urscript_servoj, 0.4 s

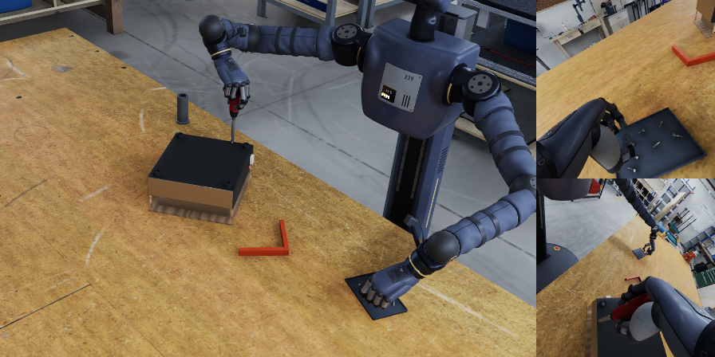R joints 66 68 -43 98 114 -95 -54, 458 -330 250, 2 -4 -100, 7 100 -4, 21, tips 15 26 124, 24 62 125, 6 63 125, -10 43 56, -22 42 51. L joints 54 52 -59 72 94 -52 -14, 619 311 28, -12 -25 -96, -91 42 1, 3, tips 18 -34 107, 18 -60 108, 6 -43 74, -10 -40 66, -21 -39 60. Torso joints 621. Base. Camera 1741 876 1152, -64 -53 -55, -67 74 6
servoj([1.1529, 1.1942, -0.7551, 1.7083, 1.9904, -1.6585, -0.9390]) # right
rq_move(198) # right
set_thumb([0.015, 0.026, 0.124]) # right
set_index([0.024, 0.062, 0.125]) # right
set_middle([0.006, 0.063, 0.125]) # right
set_ring([-0.010, 0.043, 0.056]) # right
set_little([-0.022, 0.042, 0.051]) # right
servoj([0.9494, 0.9148, -1.0258, 1.2581, 1.6372, -0.9101, -0.2401]) # left
rq_move(247) # left
set_thumb([0.018, -0.034, 0.107]) # left
set_index([0.018, -0.060, 0.108]) # left
set_middle([0.006, -0.043, 0.074]) # left
set_ring([-0.010, -0.040, 0.066]) # left
set_little([-0.021, -0.039, 0.060]) # left
set_torso([0.621])
set_base([0.000, 0.000, 0.0000])

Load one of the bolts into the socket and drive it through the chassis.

servoj([1.1526, 1.1857, -0.7560, 1.6877, 1.9901, -1.6669, -0.9477]) # right
rq_move(238) # right
set_thumb([0.016, 0.048, 0.118]) # right
set_index([0.023, 0.052, 0.122]) # right
set_middle([0.006, 0.053, 0.121]) # right
set_ring([-0.010, 0.042, 0.056]) # right
set_little([-0.021, 0.041, 0.052]) # right
servoj([0.9502, 0.9130, -1.0259, 1.2554, 1.6374, -0.9106, -0.2412]) # left
set_thumb([0.018, -0.035, 0.107]) # left
set_middle([0.006, -0.044, 0.073]) # left
set_little([-0.021, -0.039, 0.059]) # left
set_base([0.000, 0.000, -0.0002])
